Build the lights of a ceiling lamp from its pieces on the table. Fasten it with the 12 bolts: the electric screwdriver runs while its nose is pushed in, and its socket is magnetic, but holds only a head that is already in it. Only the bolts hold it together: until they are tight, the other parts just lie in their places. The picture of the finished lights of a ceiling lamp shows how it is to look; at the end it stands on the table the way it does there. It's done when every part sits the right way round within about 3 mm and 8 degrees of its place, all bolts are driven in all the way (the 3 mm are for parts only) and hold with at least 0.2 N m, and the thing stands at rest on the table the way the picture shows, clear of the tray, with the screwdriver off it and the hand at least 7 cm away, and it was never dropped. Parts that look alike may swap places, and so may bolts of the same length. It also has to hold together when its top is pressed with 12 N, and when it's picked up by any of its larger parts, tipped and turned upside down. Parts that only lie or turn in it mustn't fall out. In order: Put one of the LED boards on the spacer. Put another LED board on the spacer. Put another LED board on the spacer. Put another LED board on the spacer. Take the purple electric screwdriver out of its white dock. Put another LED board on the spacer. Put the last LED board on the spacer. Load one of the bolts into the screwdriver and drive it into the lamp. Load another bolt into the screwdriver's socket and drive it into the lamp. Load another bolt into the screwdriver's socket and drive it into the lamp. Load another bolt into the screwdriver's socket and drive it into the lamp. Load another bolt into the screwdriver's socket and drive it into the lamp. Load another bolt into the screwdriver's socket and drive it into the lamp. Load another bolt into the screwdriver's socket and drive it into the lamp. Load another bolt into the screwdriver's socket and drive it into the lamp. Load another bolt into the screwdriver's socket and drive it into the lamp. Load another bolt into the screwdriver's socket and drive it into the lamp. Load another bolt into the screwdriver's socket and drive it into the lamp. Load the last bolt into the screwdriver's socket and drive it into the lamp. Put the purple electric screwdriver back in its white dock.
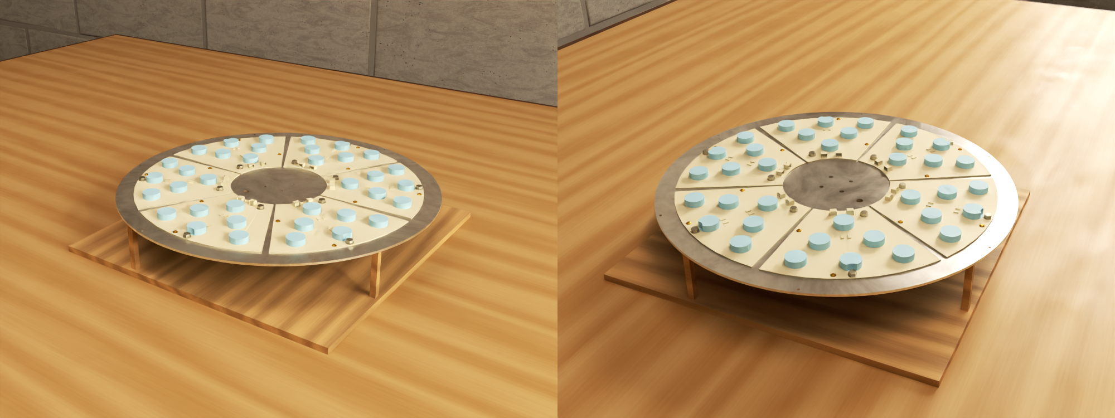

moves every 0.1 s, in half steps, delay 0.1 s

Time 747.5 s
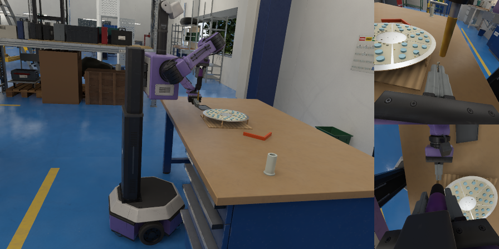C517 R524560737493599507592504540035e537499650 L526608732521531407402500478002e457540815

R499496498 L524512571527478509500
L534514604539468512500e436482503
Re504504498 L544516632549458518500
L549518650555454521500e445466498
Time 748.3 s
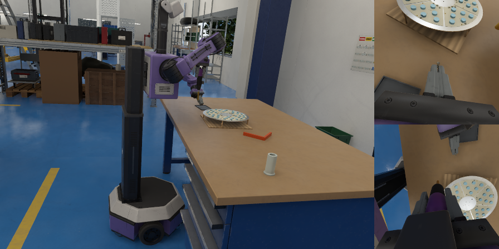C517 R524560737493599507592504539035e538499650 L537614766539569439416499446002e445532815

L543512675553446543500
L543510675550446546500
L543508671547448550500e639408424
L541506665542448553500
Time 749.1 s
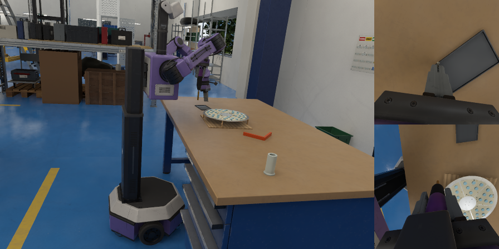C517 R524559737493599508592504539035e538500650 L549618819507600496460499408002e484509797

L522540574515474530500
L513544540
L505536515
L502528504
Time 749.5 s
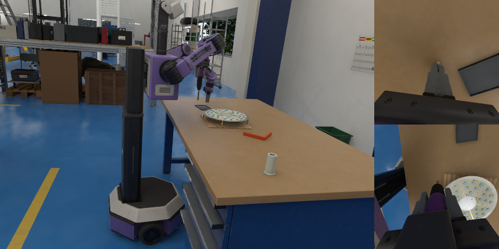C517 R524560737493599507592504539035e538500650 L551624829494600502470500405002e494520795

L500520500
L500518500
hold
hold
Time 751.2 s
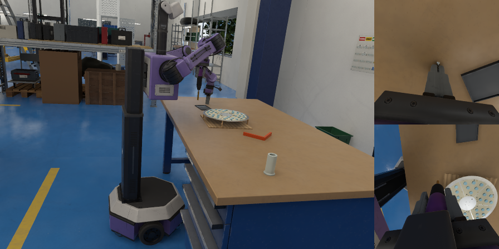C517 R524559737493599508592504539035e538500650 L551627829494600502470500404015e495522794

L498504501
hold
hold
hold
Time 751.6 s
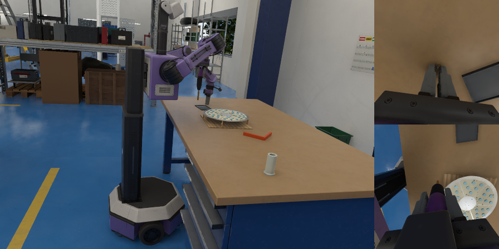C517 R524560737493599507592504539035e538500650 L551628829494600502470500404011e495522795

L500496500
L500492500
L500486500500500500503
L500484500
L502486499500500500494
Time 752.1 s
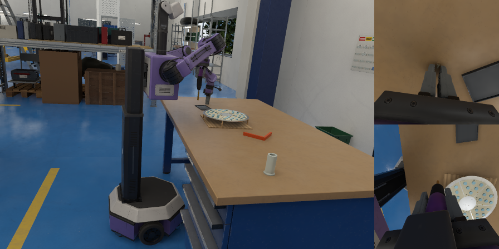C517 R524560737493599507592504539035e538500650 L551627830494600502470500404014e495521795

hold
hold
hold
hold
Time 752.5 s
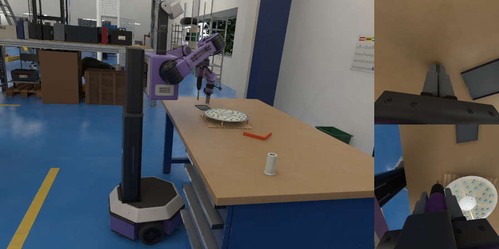C517 R524560737493599507592504539035e538500650 L552625829494600502470500404007e495521794

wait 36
L497498499500496500500
L497500499500492500500
L495500498500484500500
L494504496500476500500
L493508495500474500500
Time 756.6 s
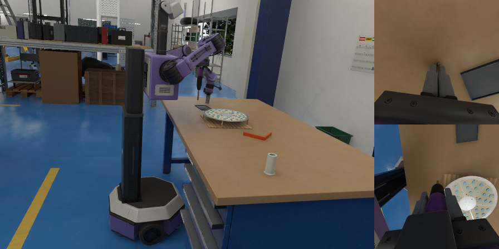C517 R524560737493599507592504539035e538500650 L551625829494600502473500404007e495520794

L494512496500478500500e513502489
L495512498
L497512499
hold
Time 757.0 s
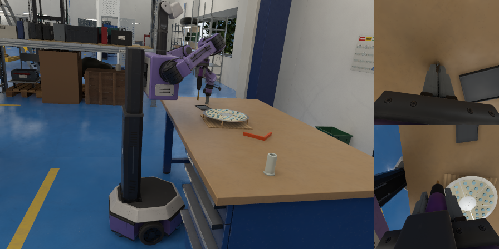C517 R524560737493599507592504539035e538500650 L550627829494600501485500401007e496520793

hold
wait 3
L499500498
hold
hold
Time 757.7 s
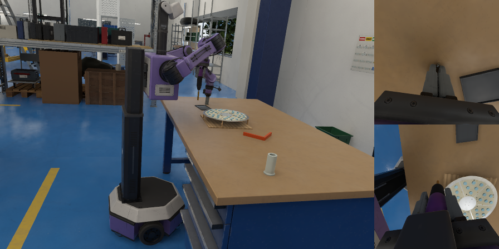C517 R524560737493599507592504539035e538500650 L550628829494600501486500401007e497521793

hold
hold
hold
L500500500500500500493
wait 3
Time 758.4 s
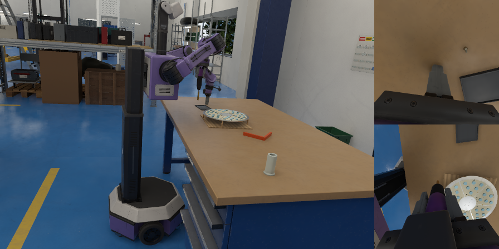C517 R524560737493599507592504539035e538500650 L550628829494600501486500401000e497521793

hold
hold
hold
hold
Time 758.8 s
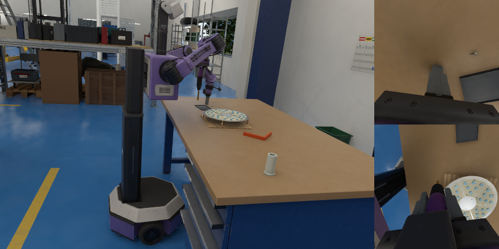C517 R524560737493599507592504540035e538500650 L550628829494600501486500401000e497521793

hold
hold
hold
hold
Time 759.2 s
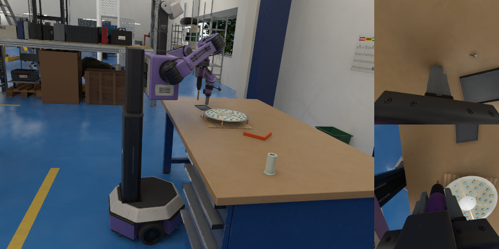C517 R524560737493599507592504539035e538500650 L550628829494600501486500401000e497521793

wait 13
L500498500
L500490500
L500478500
L499466498
L499454498
L498448496
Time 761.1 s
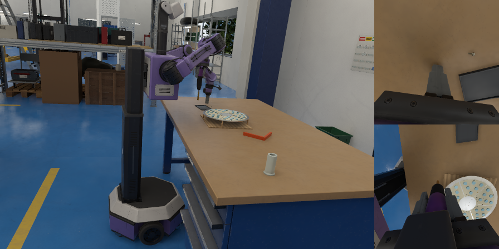C517 R524560737493599507592504539035e538500650 L550625829494600501486500401000e496519793

L499444498501504502500
L496438497500512500500
L497432499500524500514
L496430497499542498508
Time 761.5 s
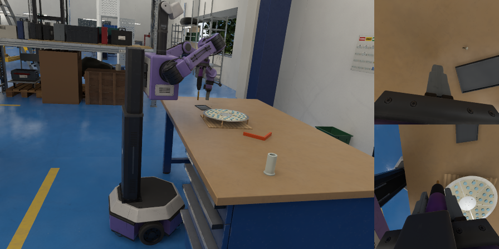C517 R524560737493599507592504539035e538500650 L550615829494600502481501402001e493512791

L496434497499560498500
L496446496499574498500e459470516
L495458494497584499500
L496472496497590499500
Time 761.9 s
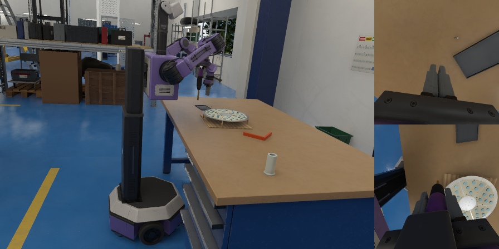C517 R524560737493599508592504540035e538500650 L550607828496600503455501411006e489508792

L496482496496592497500
L498488496496592497500
L501492497496592497500e468510530
L503492501497592499500
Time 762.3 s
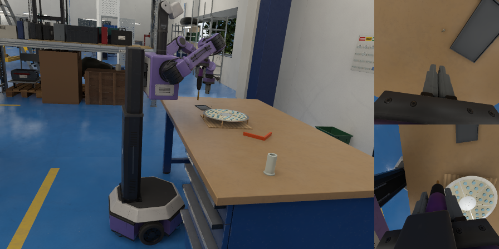C517 R524560737493599507592504540035e538500650 L549604827498600503419500441006e484506796

L506494504497592499500
L507496505497592499500
L510498506497594499500e483530524
L513500509497594499500
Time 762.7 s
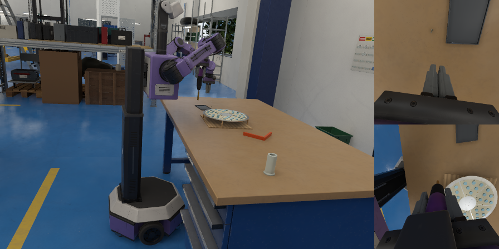C517 R524560737493599507592504540035e538499650 L550603828500600502401500485006e480509799

L514504511498594501500
L518504513500592500500
L520506517500592500500
L522506518500592500500
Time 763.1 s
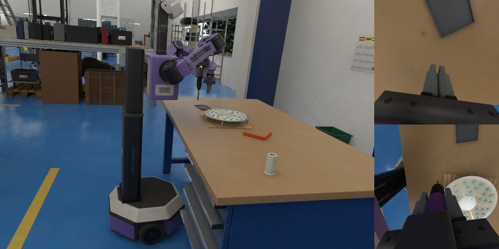C517 R524560737493599507592504539035e538500650 L552604829501600501406500534006e479514802

L523506520498592501500e514542511
L523510520498592501500
L524516521498592501500
L524530521500586500500
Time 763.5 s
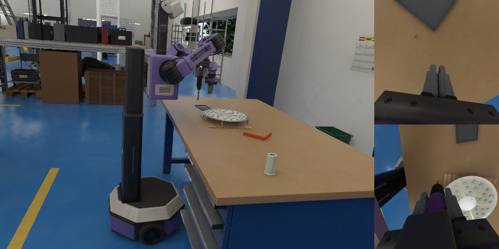C517 R524559737493599508592504540035e538499650 L555605832501600500432501573006e481519804

L522542518500578500500
L517548512500554500500
L510546506
L505534502
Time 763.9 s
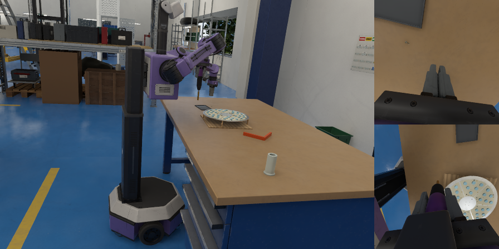C517 R524560737493599507592504540035e538499650 L558611835500600499464501593006e486527803

hold
L500508500502502499500
hold
hold
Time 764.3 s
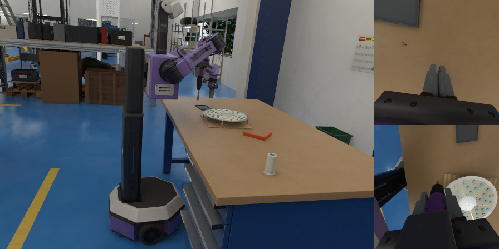C517 R524560737493599507592504540035e538499650 L559614835500600500467500595006e487529803

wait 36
L499498498499498498500
L500498496499492498500
L500500491499482498500
L501502479501464497500
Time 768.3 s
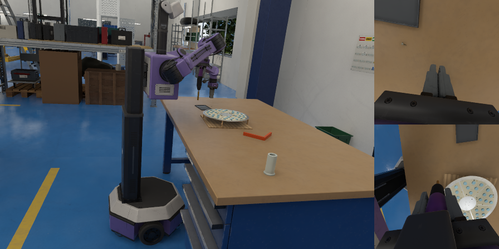C517 R524560737493599507592504540035e538499650 L559614835501600500467501594006e487529803

L502504468501448497500e495482498
L503506456503430496500
L500508451503418496500
L501508448503410496500
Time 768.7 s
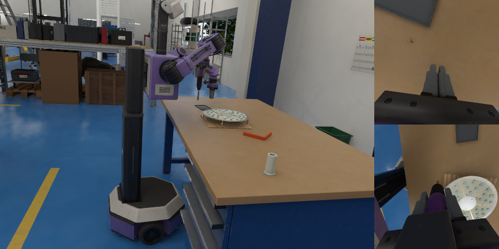C517 R524560737493599507592504539035e538500650 L559615832502600500447501585006e486526803

L502510445504406496500e511462481
L502510445505406497500
L502516445505408497500
L500526451504414498500
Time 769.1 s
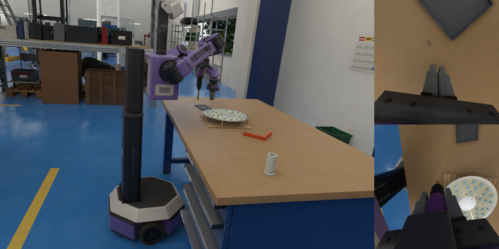C517 R524559737493599507592504539035e538500650 L560616824503600504414501551006e487521800

L499538458504426498500
L498542470502448499500
L498540483
L498528492
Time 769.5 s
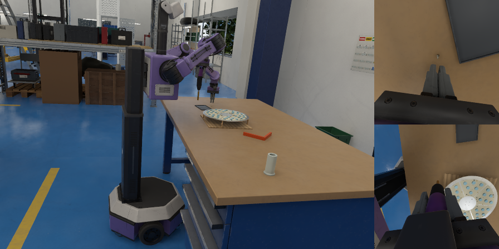C517 R524560737493599507592504540035e538500650 L560621817502600507401501513006e492518796

hold
hold
hold
hold
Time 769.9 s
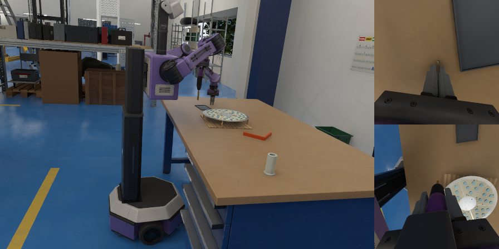C517 R524560737493599507592504540035e538500650 L560625816501600507400501507006e494519795

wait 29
L500502500
L500508500500498500500e500508504
L498514501500496500500
L498516501500494500500
L498516501
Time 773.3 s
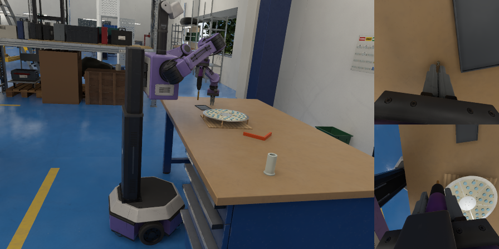C517 R524559737493599507592504540035e538499650 L560626816501600507400501506006e494520795

hold
L499508498
hold
hold
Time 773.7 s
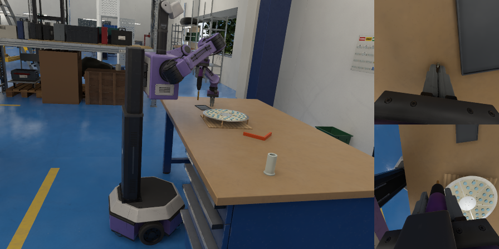C517 R524560737493599507592504540035e538499650 L560628816501600507400501505006e495521795

hold
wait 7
L497502499500500500494
hold
L500502500
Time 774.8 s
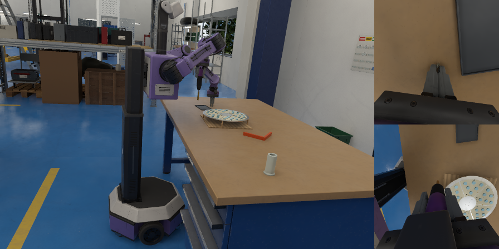C517 R524560737493599507592504540035e538499650 L560628816501600507400501505000e495521795

hold
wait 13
L498498501
L498490501
L500474500
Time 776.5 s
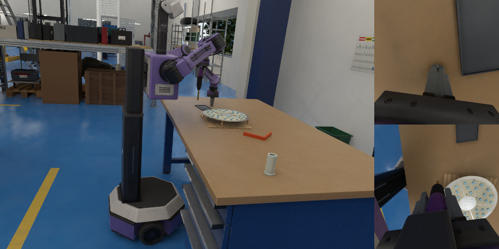C517 R524560737493599508592504540035e538499650 L560628816501600507400501505002e495521795

L500446496498500501500
L496426482492502502500
L479426441474506502500e454462519
L461440401457510504500
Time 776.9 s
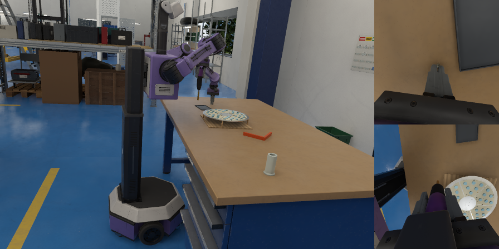C517 R524560737493599507592504540035e538499650 L560622816501600506400501505002e493518795

L448462365440512505500
L442478348432514507500e444512544
L437488339428514509500
L438490336427514510500
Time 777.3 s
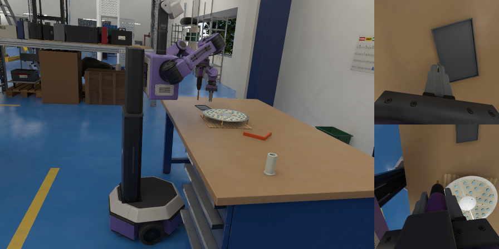C517 R524559737493599508592504540035e538500650 L553615799499598482400501510002e484514800

L436490337428514512500
L436490337426514513500e479552529
L434488338427514514500
L434488338427514514500
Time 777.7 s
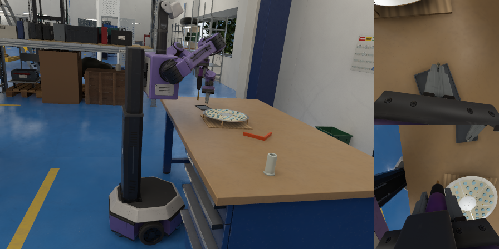C517 R524560737493599507592504539035e538500650 L543613772490583445402500518002e479521806

L435484340428514516500
L438484345428514518500
L441484355431514519500e523568502
L445484369437512518500
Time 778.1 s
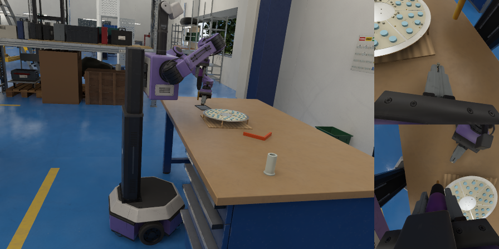C517 R524559737493599507592504539035e538500650 L533611748479557420403500525002e481530807

L455488397451510513500
L467490425465506511500
L479494454479504506500
hold
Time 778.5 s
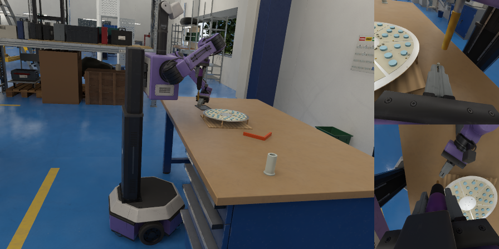C517 R524560737493599507592504539035e538500650 L527609734472535411405500530002e483536807

hold
hold
hold
hold
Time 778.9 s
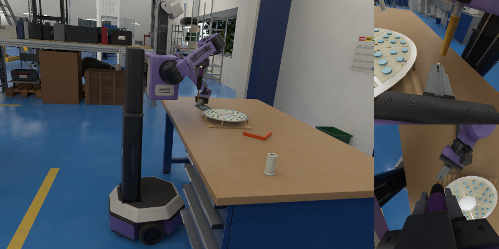C517 R524560737493599507592504539035e538500650 L526609731471530409405500531002e484537806

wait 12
R501500497502506499500
R502502495504516500500
R503506492506530499500
R505510488506544499500
R506514486508556498500
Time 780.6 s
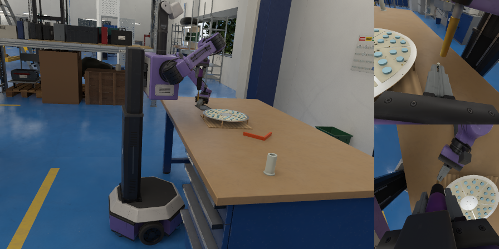C517 R524560737493599510594503534035e538499648 L526609731471530409405500531002e484537806

R506514486508560498500
R506512486508554498500e487472475
R505508488508544498500 L500498500
R503506492504528498500
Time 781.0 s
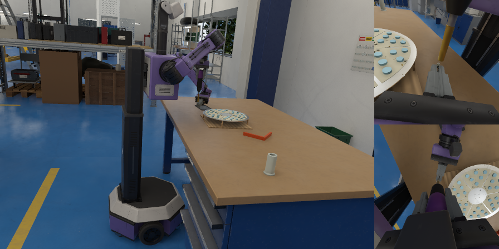C517 R525563735498599515600501503035e536494643 L526608731471530409405500531002e484537806

R503504496502516499500
R501504497
hold
hold
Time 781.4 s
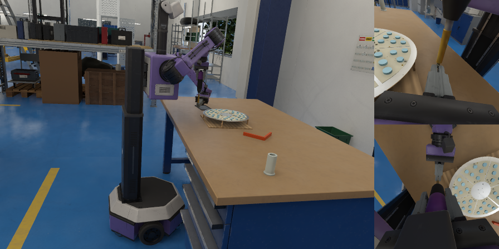C517 R526564734500599517600501493035e535493643 L526608731471530409405500531002e484537806

hold
R500498500
hold
hold
hold
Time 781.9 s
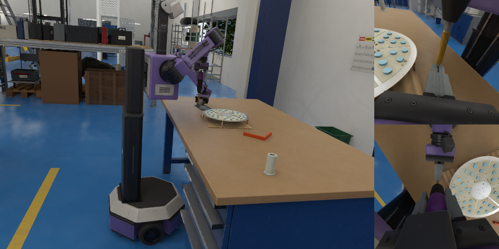C517 R526564734500599517600501493035e535493643 L526608731471530409405500531002e484537806

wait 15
R500500500
hold
R501502502
R500504500
L499498498
R500504500502512499500
R501504502502530499500
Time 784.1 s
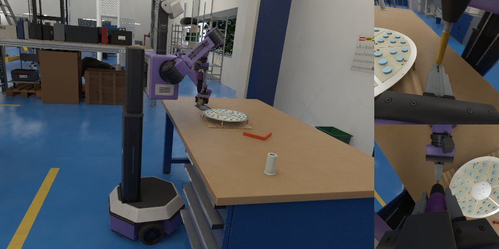C517 R526565735500599517600501493035e535493643 L526609731471530409405500531002e484537806

R501504502501544497500
R499502498501552497500e469474509
R500502496499556498500
R503502492500556500500
